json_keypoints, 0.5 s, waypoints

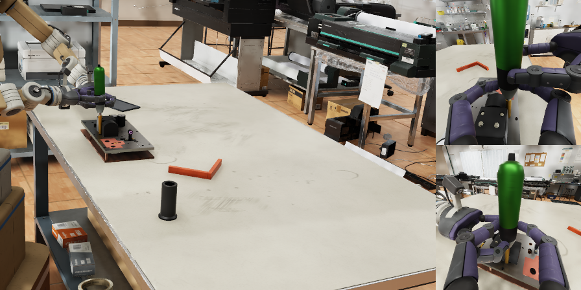R 479 -98 931, 70 70 -11, 71 -71 -1, 27, tips 0 -22 145, 0 22 146. L 490 -102 896, 48 -86 -18, -87 -49 0, 25, tips 0 22 129, 0 -20 130. Base. Camera 833 -2004 1457, 2 94 -33, 100 1 8
{"right": {"points": [394.9, -182.7, 944.4, 462.7, -81.8, 931.2, 495.8, -114.9, 930.9], "thumb": [0.0, -21.7, 145.2], "index": [0.0, 21.8, 145.8]}, "left": {"points": [431.9, 1.2, 917.4, 470.3, -112.8, 896.3, 509.5, -90.6, 896.2], "thumb": [0.0, 21.6, 129.2], "index": [0.0, -20.0, 130.0]}, "base": [0.0, 0.0, 0.000]}

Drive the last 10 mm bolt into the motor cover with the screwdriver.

{"right": {"points": [394.7, -182.1, 940.6, 467.9, -86.9, 925.2, 490.5, -109.7, 925.0], "thumb": [0.0, 5.5, 133.1], "index": [0.0, -17.0, 124.0]}, "left": {"points": [431.6, 1.0, 917.7, 476.7, -109.2, 896.2, 503.1, -94.2, 896.4], "thumb": [0.0, 6.3, 121.5], "index": [0.0, 5.9, 114.6]}, "base": [-0.1, 0.3, 0.000]}
